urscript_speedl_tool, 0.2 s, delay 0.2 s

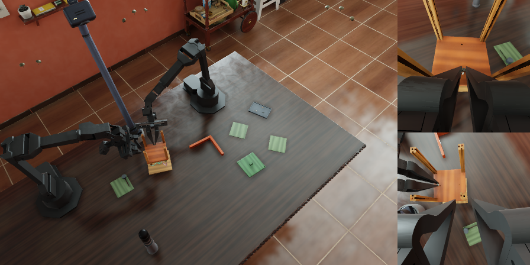R -297 1092 677, 43 90 10, 23 0 -97, 24. L -253 1188 776, 9 71 -70, -99 -4 -16, 6. Camera 1317, -3 82 57, 100 3 0

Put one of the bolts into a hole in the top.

speedl(in_tool([0.000, 0.000, 0.000, 0.00, 0.00, 0.00]), a=5) # right
rq_move(163) # right
speedl(in_tool([-0.014, -0.008, 0.011, -0.01, 0.00, 0.00]), a=5) # left
rq_move(248) # left
